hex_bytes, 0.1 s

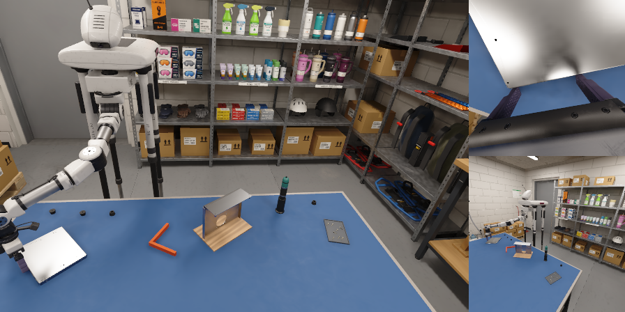R -773 921 698, -1 100 0, 78 0 -63, 110. Base. Camera 1700, 3 50 87, 100 -7 0

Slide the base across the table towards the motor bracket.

8A57C37FD8067FC8B0000800800800
